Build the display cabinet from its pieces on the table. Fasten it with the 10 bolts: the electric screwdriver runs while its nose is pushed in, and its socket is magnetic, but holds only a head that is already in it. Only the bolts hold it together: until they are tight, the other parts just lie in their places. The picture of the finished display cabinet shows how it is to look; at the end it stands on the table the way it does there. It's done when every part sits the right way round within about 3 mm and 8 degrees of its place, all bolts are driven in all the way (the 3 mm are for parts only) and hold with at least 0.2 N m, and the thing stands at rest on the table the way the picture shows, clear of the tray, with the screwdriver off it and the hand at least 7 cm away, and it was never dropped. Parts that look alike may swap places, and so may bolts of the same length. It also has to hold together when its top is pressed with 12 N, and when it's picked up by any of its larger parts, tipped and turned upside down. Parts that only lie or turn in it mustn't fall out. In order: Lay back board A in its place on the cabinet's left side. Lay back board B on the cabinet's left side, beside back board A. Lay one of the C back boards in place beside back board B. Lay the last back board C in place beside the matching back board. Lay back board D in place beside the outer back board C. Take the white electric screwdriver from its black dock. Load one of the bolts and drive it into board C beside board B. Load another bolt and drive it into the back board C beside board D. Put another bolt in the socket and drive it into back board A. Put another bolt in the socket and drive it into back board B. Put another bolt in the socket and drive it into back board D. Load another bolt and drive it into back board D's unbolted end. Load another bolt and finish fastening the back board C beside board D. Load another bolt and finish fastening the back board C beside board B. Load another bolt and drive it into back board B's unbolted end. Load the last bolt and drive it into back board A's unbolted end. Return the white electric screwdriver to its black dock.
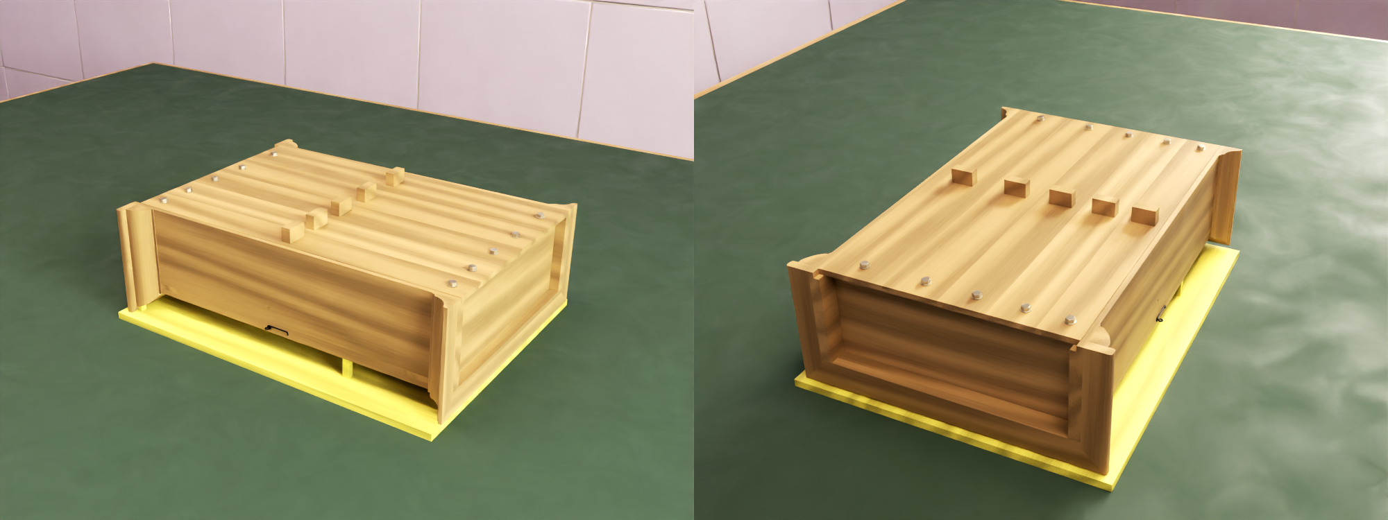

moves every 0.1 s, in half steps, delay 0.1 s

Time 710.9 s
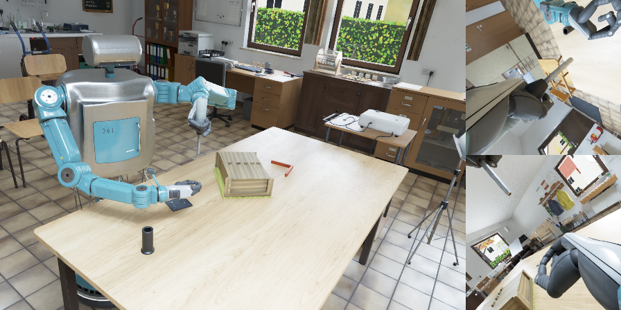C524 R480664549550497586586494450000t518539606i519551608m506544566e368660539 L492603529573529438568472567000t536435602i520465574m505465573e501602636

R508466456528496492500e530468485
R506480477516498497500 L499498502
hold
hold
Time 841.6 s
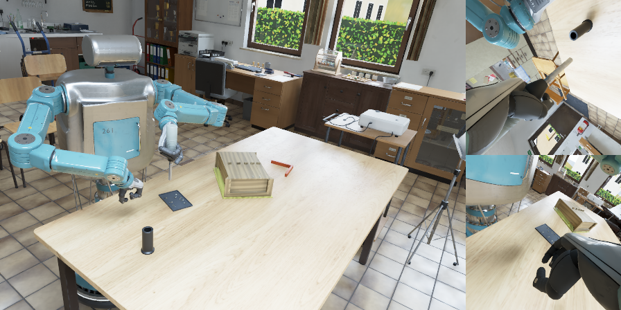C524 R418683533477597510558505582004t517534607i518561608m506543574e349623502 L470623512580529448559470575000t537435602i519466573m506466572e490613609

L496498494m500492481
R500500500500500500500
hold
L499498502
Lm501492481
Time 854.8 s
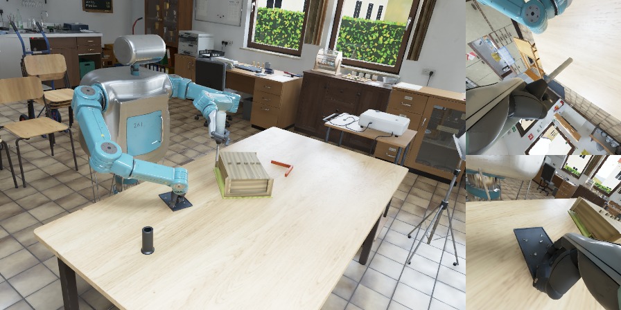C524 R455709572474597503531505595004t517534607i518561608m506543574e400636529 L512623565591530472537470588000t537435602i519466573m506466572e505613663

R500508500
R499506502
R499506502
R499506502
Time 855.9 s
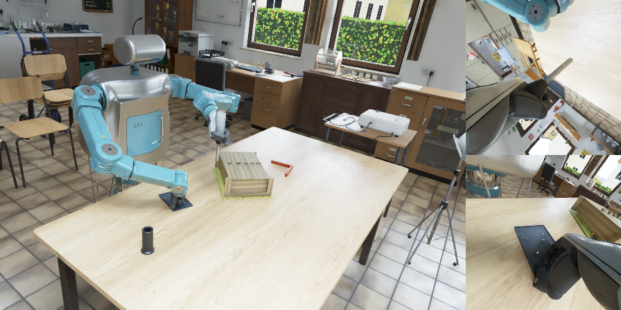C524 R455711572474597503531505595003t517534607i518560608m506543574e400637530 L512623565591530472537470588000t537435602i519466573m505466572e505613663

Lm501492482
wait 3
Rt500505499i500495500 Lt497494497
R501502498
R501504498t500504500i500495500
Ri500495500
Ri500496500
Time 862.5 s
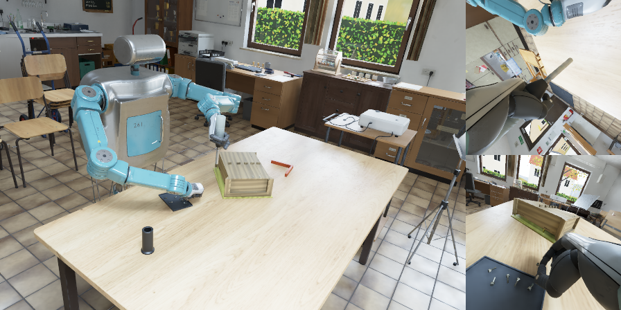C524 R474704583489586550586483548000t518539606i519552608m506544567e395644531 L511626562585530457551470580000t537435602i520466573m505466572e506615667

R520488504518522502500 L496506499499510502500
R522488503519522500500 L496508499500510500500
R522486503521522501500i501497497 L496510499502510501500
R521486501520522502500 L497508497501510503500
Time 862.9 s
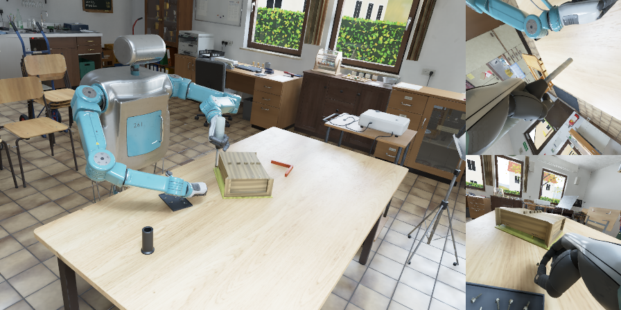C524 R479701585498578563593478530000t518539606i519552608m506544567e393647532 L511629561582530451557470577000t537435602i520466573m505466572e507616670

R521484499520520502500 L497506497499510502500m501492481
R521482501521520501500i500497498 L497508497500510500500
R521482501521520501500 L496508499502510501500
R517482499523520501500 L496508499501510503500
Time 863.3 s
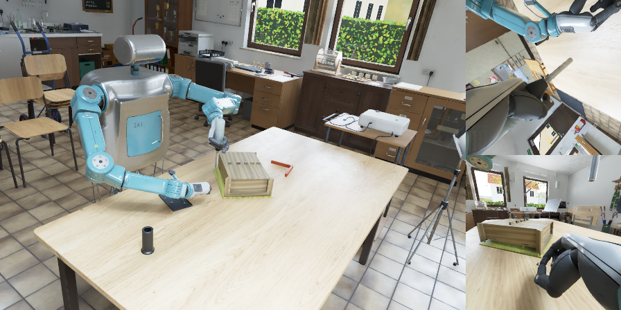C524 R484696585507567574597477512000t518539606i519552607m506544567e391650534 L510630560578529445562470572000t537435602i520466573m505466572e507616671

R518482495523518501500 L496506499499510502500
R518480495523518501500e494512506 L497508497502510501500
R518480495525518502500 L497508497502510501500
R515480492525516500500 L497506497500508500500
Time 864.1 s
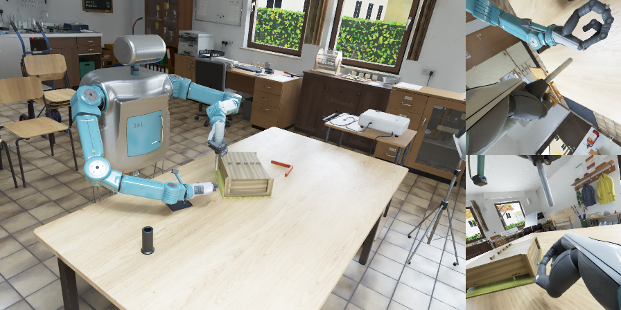C524 R492686583527536589596480479000t518539606i519552607m506544567e388657539 L509634559570529435571470564000t537435602i520466573m505466572e507616674

R514480490525514500500 L496504499502506501500m502492482
R511480487526512498500 L496502501500506500500
R509478484528512499500
R508476484528512499500e491522527 L497502501501504503500
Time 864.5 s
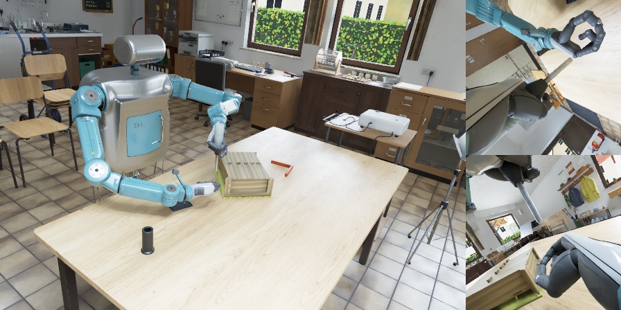C524 R495681580536518592593485467000t518539606i519552607m506544567e387661543 L508634558568529433573470561000t537435602i520466573m506466572e507616674

R508474484528510499500 L498502499
R506476483528510499500e495522528
R506476481528510497500 Lm501492481
R504478482528508497500e496520530
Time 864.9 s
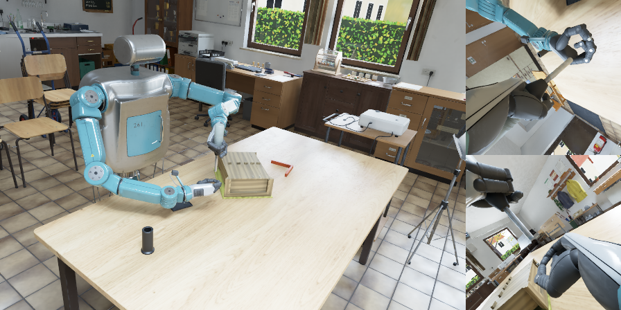C524 R497674576543498590590491457000t518539606i519552607m506544567e386666549 L508635558567530432574470560000t537435602i520466573m506466572e507616674

R502478482528508497500
R501482484524506497500
R501488485520506498500t499502500 Li501491481
R501492492511504497500
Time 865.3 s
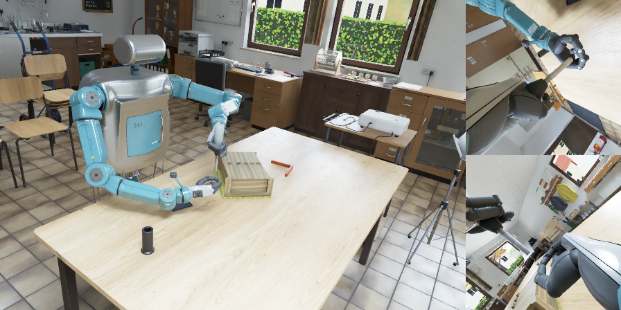C524 R498670572547481586587498452000t518539606i519552607m506544567e385668553 L508635558567530432574470560000t537435602i519466573m506466572e507616674

Lm500492481
Rt500502499
Rt501503498i500498500
Rt501503498i500498500
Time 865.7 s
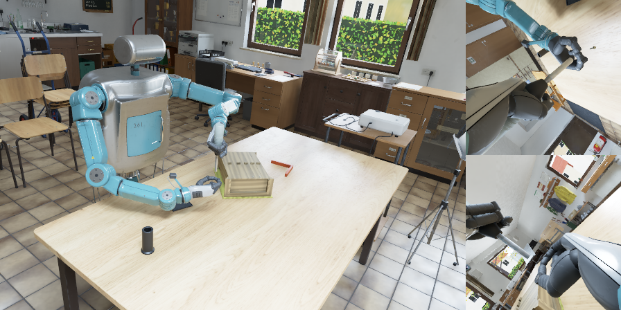C524 R498669572548480586587498451000t517539606i519551607m506544567e385669554 L508635558567529432574470560000t536435602i519466573m505466572e507616674

hold
hold
hold
hold
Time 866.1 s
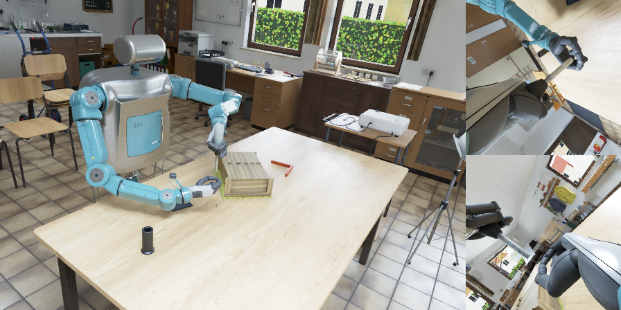C524 R498669572548480586587498451000t518540606i519550607m506544567e385669554 L508635558567529432574470560000t536435602i519466573m505466572e507616674

Li502491481m501492482
hold
hold
hold
hold
hold
hold
Li502491480m502492481
hold
hold
hold
hold
hold
hold
Lm501492481
hold
hold
hold
hold
hold
hold
hold
hold
hold
Lm500492482
hold
hold
hold
hold
hold
hold
hold
hold
Lm501492481
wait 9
Lm502492482
hold
hold
hold
hold
hold
hold
Lm501492481
hold
hold
hold
Lt498496498
hold
hold
hold
Lm500492482
hold
hold
hold
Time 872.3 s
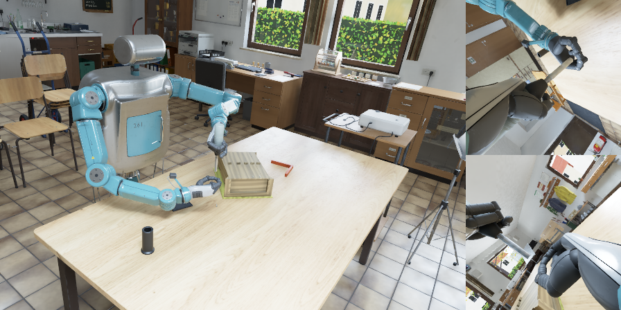C524 R498669572548480586587498451000t518540606i519550607m506544567e385669554 L508635558567529432574470560000t537435602i519466573m505466572e507616674

hold
hold
hold
hold
hold
hold
Lm501492481
hold
Lt497495497
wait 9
Lm502492482
R496500488 L504500512502498501500t497496498
R484502465499498502500e489500494 L515502532502492501500
R478506459487494506500 L526502555500484500500
R485516470468486515500 L534504574500478500500
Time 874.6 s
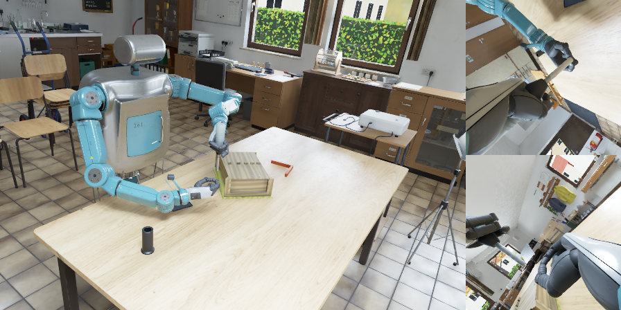C524 R495670566546484587588498453000t518540606i519550607m506544567e383668551 L511635565571529436570470564000t537435602i519466573m506466572e508617680

R496520488453480522500 L538506584502474501500
R506526508446476524500 L541508585502474501500m501492481
R511530523443476521500 L540510585502474501500
R512532527439476518500t500503499 L538508584502474501500
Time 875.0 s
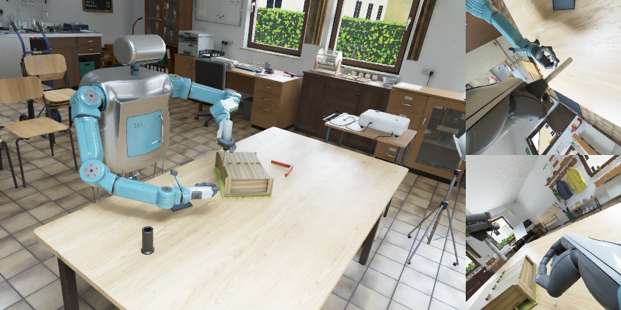C524 R495678567531525592595498469000t518540606i519550607m506544567e387657538 L520637584582529451557469576000t537435602i519466573m506466572e507619695

R512530527438476515500e546434462 L538506584501472503500i502491481
R512530527437476513500 L540502585501472503500
R513530530437476511500 L540502585502474501500
R514528534436476508500 L540504583500474500500
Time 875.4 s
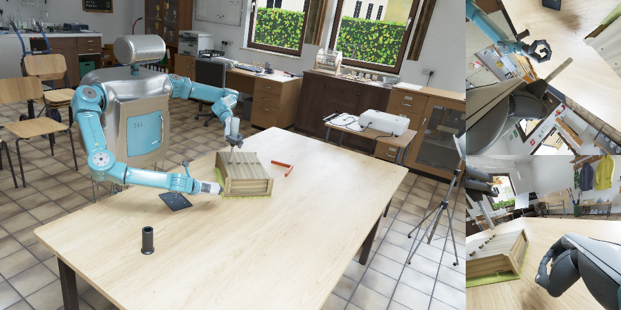C524 R496686573510567574599498488000t517540606i519550607m506544567e398644532 L529638603590530468541469586000t537435602i520466573m506466572e503619709

R512528533437476505500 L543504581500474500500m500492482e479484556
R512528533437474500500 L543504581502474501500
R510530535437474498500 L543502581502474501500
R509530537436476496500 L543504581501474503500
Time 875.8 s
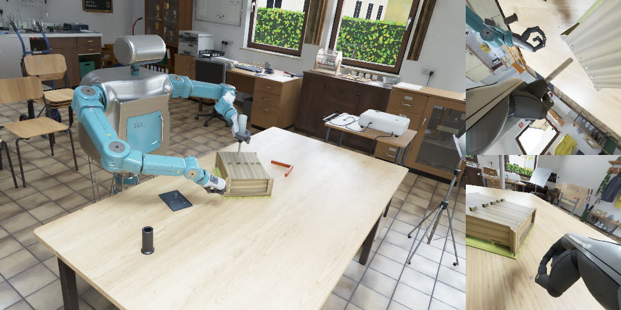C524 R499694578498593536600499508000t517540606i519550607m506544567e409634535 L539639622595529486523469592000t537435602i520466573m505466572e498616721

R506536533444480492500 L541504574501474503500
R504542527456482492500 L538504563502478501500
R499544516470488494500 L530504550500482500500
R499538508 L520502536499488502500
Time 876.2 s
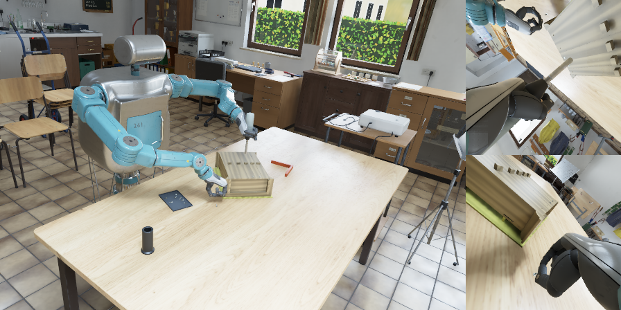C524 R500703582500600503598499521000t517540606i519550607m506544567e416634542 L547641636596529502508469595000t537435602i520466573m505466572e494613728

R499526504e503506511 L510500520501492503500
L504500508
L499500502
hold
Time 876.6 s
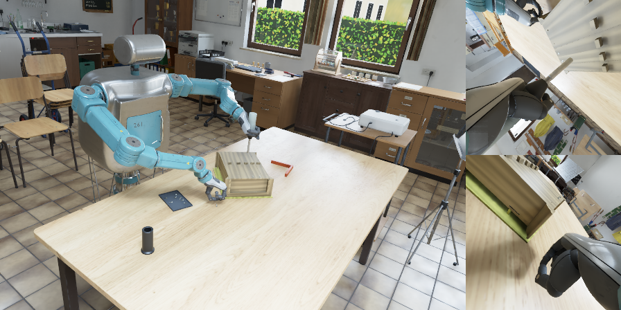C524 R500706583501600502598499521000t517540606i519550607m506544567e416635544 L549641639595529505505468595000t537435602i520466573m505466572e493613729

R500500500 L500498500497500501500m501492482
hold
hold
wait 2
R501504498
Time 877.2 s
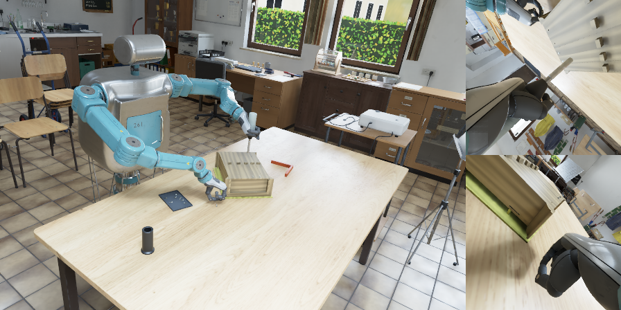C524 R500706583501600502598499521000t517540606i519550607m506544567e416635544 L549641639595529505505469595000t537435602i520466573m505466572e493612730

R504506495
R505508497
R504510499 Lt498495498
R502510501
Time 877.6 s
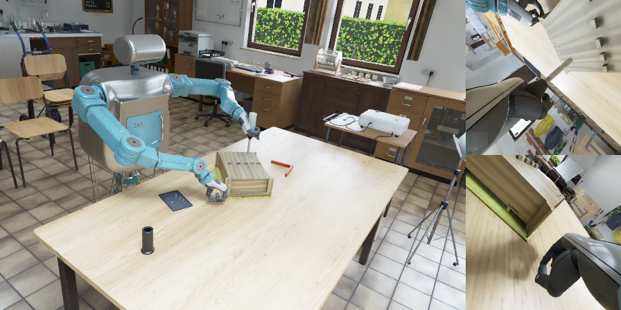C524 R501708582501600502598499521000t517540606i519550607m506544567e417636545 L549641639595529505505469595000t537435602i520466573m505466572e493612730

R500510500
R500512500
hold
R501502498
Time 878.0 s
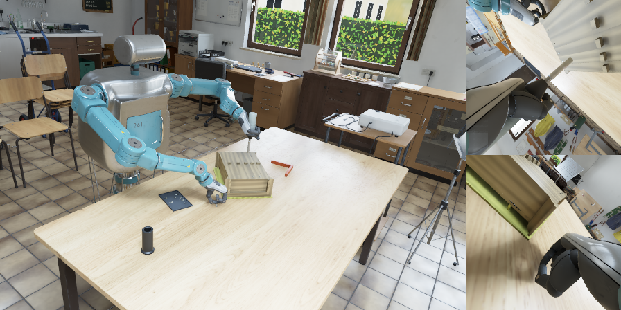C524 R501710582500600502598499521000t517540606i519550607m506544567e417637546 L549641639595529505505469595000t537435603i520466573m505466572e493612730

R501500496 Lt497495496
R502500494
hold
R501498496
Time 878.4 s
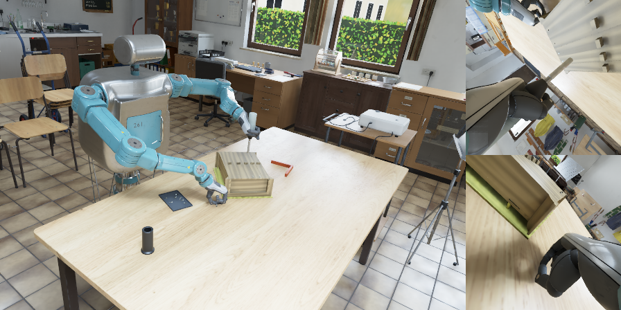C524 R501710582501600502598499521000t517540606i519550607m506544567e417637546 L549641639595529505505469595000t537434601i520466573m505466572e493612730

Lt497495498
R501500496 Lm502492481
R499500496
R500500494
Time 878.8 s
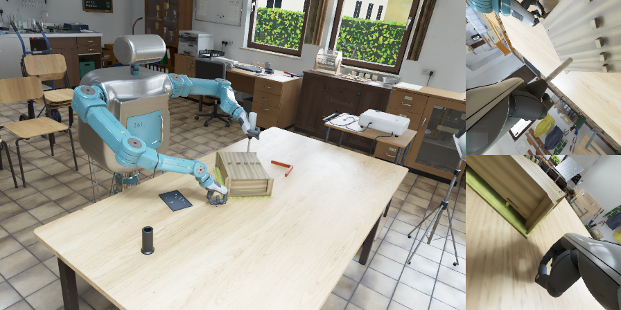C524 R501710581501600502598499521000t517540606i519550607m506544567e417637546 L549641639595529505505469595000t537435602i520466573m506466572e493612730

R502500494
R502500494
R501500496 Lm501492481
R500500494
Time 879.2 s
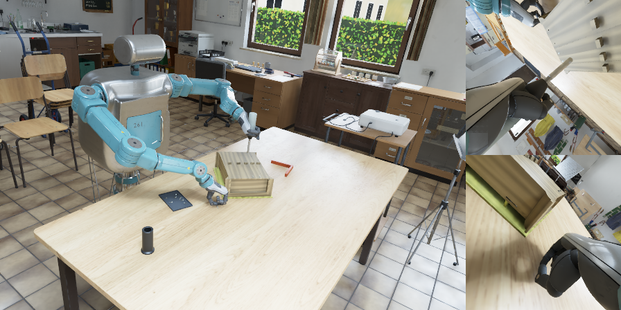C524 R501710580501600502598499521000t517540606i519550607m506544567e417637545 L549641639595529505505469595000t537435602i520466573m506466572e493612730

R501498498
R499494502
R498490506
R496490505
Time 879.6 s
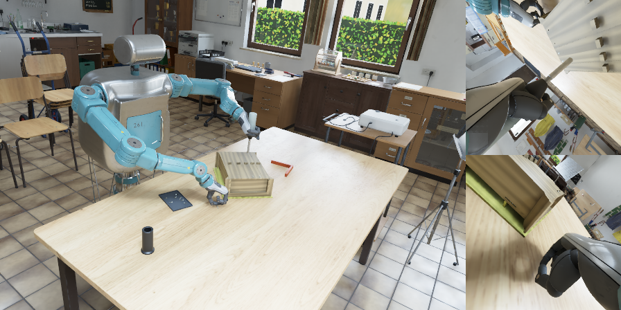C524 R501709580501600502598499521000t517540606i519550607m506544567e417636545 L549641639595529505505469595000t537435602i520466573m506466572e493612730

R496490505 Li501491480m500492481
R497490503
R499488502
R500488500
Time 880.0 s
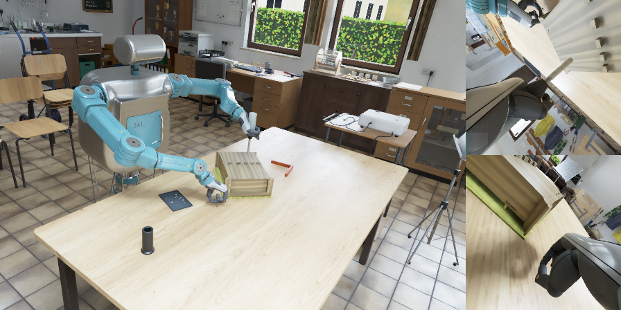C524 R501707580501600502598499521000t517540606i519550607m506544567e417635544 L549641639595529505505469595000t536435602i519466573m505466572e493612730

R500488500
R498486499
R498488499
R500492500
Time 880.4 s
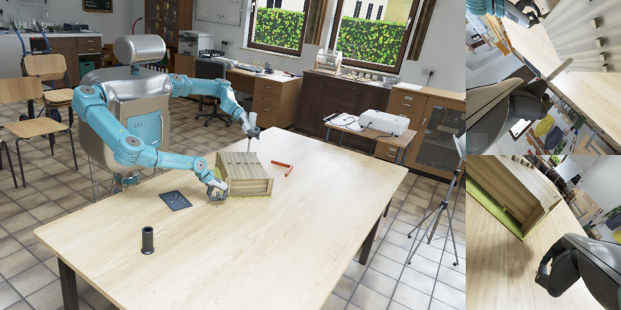C524 R501704580501600502598499521000t517540606i519550607m506544567e416634543 L549641639595529505505469595000t536435602i519466573m505466572e493612730

Lm501492482
Li502491481
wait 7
Lm502492482
hold
hold
hold
hold
hold
Lm501492481
hold
hold
hold
hold
Li502491481
hold
hold
Lm500492481
hold
hold
hold
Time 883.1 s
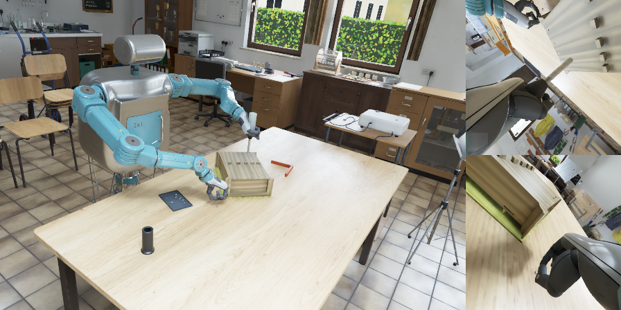C524 R501704580501600502598499521000t517540606i519550607m506544567e416634543 L549641639595529505505469595000t537434601i520466573m506466572e493612730

hold
hold
hold
hold
Lm501492482
hold
hold
hold
hold
hold
hold
hold
hold
hold
Lt498495496
hold
hold
hold
Lt498496498m502492482
hold
hold
hold
Li502491481
Lm501492481
Lt497496499
hold
hold
hold
Lm500492482
hold
hold
hold
hold
Lt497495497
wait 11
Lm501492482
hold
hold
hold
hold
hold
hold
Li501491481
hold
hold
hold
hold
hold
hold
Lt497495497
hold
Li502491481
hold
hold
hold
R499496497 L496494488499502502500
R499490497t501499500i500503500m500499503 L488488465499504502500
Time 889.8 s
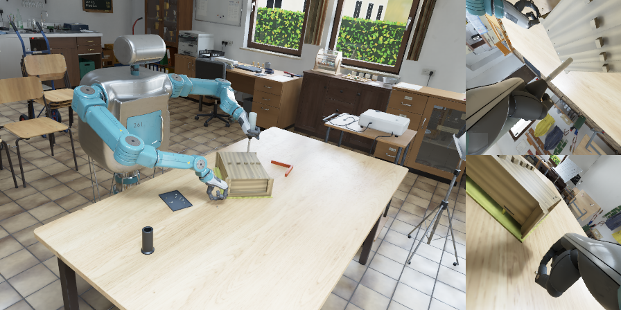C524 R501704580501600502598499521000t517540606i519550607m506544567e416634543 L549641639595530505505469595000t536435602i519466573m505466572e493613729

R501486498t500495500i499508500m500499505 L482480439500508500500
R500484500t500494500i499509500m500501504 L476476419502510501500
R501484498504500501500m500501504 L473472409499510502500
R502488492508500502500m500500502 L472468407499510502500e539506420
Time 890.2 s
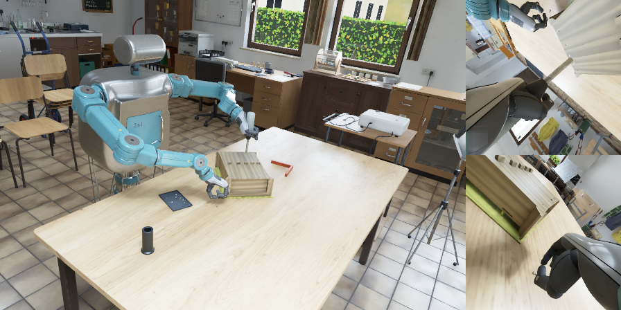C524 R501701580500600502598499521001t517536606i519558607m506544571e416632541 L545637625596529499511469594000t536435602i519466573m505466572e501617716

R503494490510500503500m500499503 L471466408499512502500
R505498491512502502500 L472466411499512502500
R506500489514502502500 L472470413499512502500
R502502486514502502500e498500499 L472472411500512500500
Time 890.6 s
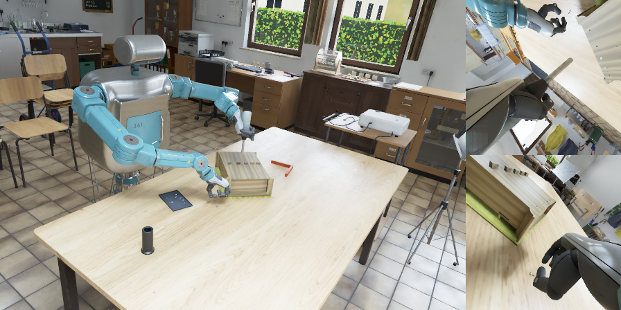C524 R502700579499599510598499520003t517534606i518560608m506543574e416633541 L539630605595530491519469593000t536435602i519466573m505466572e507617698

R502504488512502502500 L471472410500510500500
R504506489512500502500 L469470410499510502500
R502512492512500502500 L469470408499512502500
R502516492510502501500 L473472409499512502500m501492481
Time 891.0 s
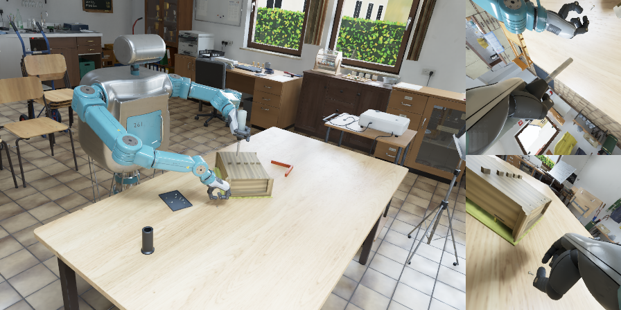C524 R502701576497598520598499519003t517534606i518560608m506543574e415634541 L532624585594530483526469592000t536435602i519466573m505466572e508615679

R502518494508502501500 L473474409499512502500e494480422
R501518496 L472472411500512500500
R500518500502500501500 L474480420498512499500
R500514500 L477498436497510501500
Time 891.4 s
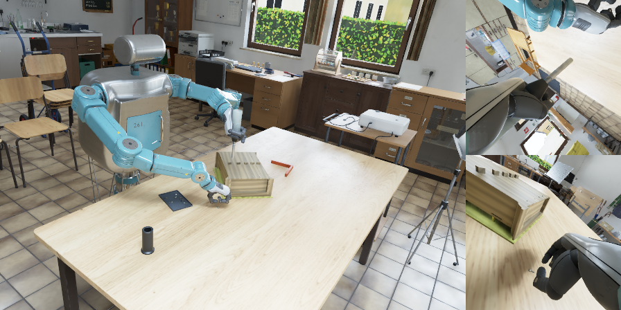C524 R503705575497597525598499518003t517534606i518560608m506543574e415637543 L526618564592529476533469589000t536435602i519466573m505466572e505611663

R500512500 L485516457499506502500
R500508500 L489526482
R500504500 L495524496499502502500
hold
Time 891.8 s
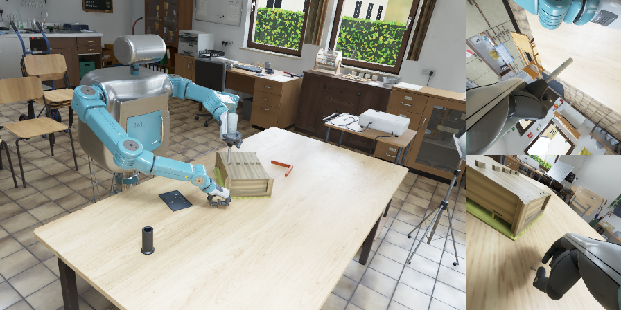C524 R503707575496597525598499518003t517534606i518560608m506543574e415638544 L523622557591529472536469588000t536435602i519466573m505466572e504614658

hold
hold
Lt498496498
hold
hold
Li503491481
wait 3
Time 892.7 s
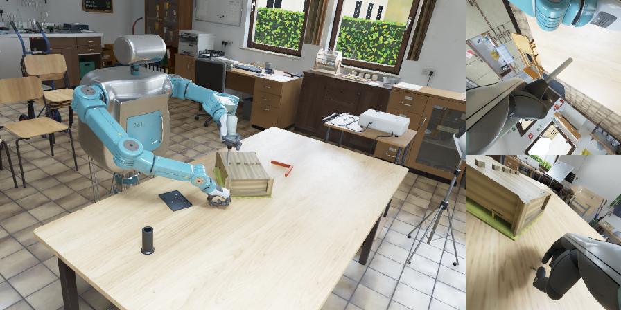C524 R503707575497597525598499518003t517534606i518560608m506543574e415638544 L523623557591529472537470588000t537435601i519466573m506466572e504614659

Li502491481
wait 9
Li501491481
hold
hold
hold
hold
Lt497496497m501491482
hold
hold
Lt497496498
hold
hold
Li502491481
hold
hold
Lt497496499
hold
hold
hold
hold
hold
hold
Lt498495497
hold
hold
hold
hold
R499502502
R498504506 Lt497495497
R498508508
R498508508
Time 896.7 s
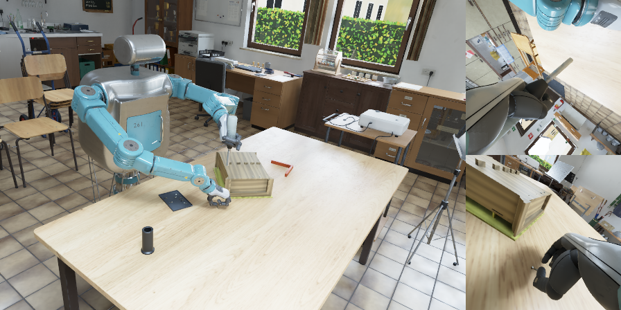C524 R502708576497597525598499518003t517534606i518560608m506543574e415639545 L523623557591529472537470588000t537435602i519466573m506466572e504614659

R498508508
R498510508
R496512505
R497512501
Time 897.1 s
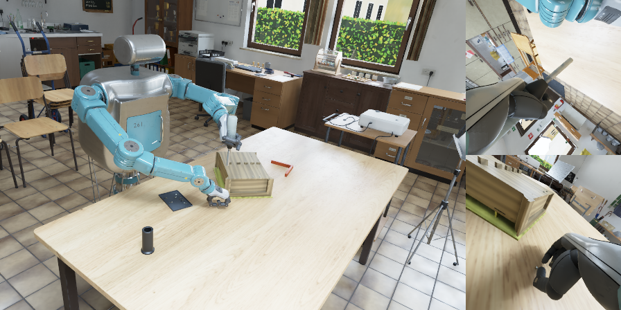C524 R502710578496597525598499518003t517534606i518560608m506543574e415640546 L523623557591529472537470588000t537435602i519466573m506466572e504614659

R500510500
R499506502
R499504502
R500504500 Lt498495497
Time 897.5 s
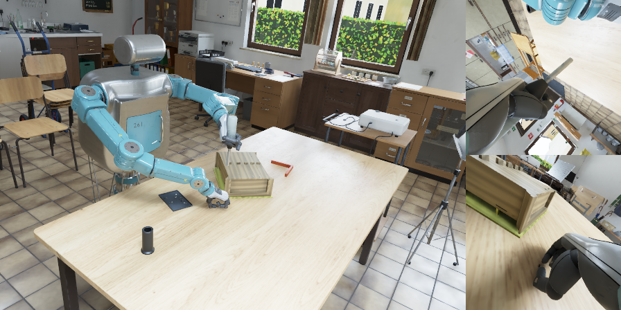C524 R502712578497597525598499518003t517534606i518560608m506543574e415641546 L523623557591529472537470588000t537435602i519466573m506466572e504614659

R500504500
R500504500
R500506500
R500508500
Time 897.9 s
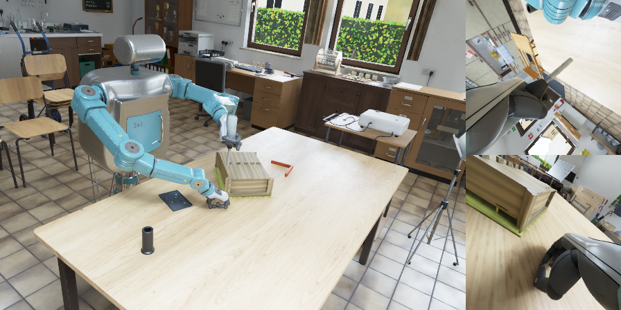C524 R502712578497597525598499518003t517534606i518560608m506543574e415641547 L523623557591529472537470588000t537435602i519466573m506466572e504614659

R500500500
hold
Rt500499501 Li503491481
hold
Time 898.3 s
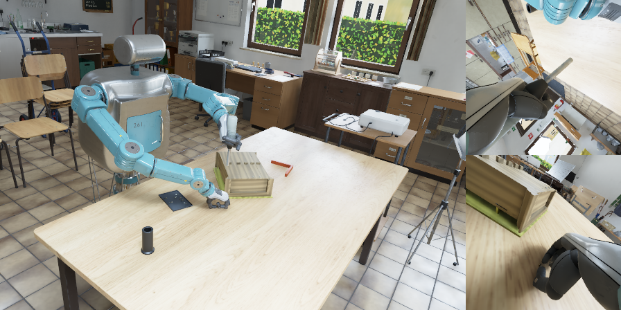C524 R502712578497597525598499518003t518534606i518560607m506543574e415641547 L523623557591529472537470588000t537435602i520466573m506466572e504614659

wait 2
Lm500492481
Rt500500501 Li502491481
Rt500504500i500496500
hold
R500502500i500495500
Rt500502500i501495500 Lt497494497
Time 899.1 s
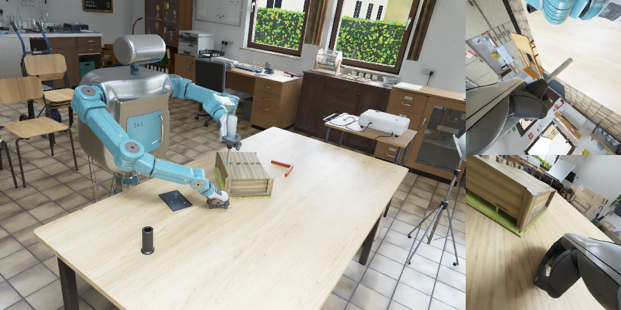C524 R502712578497597525598499518000t518537606i519556608m506543574e415641547 L523623557591529472537470588000t537435602i520466573m505466572e504614659

hold
Rt500502500i501496500
Rt500503500
Rt500499500i499500500 Li501490481
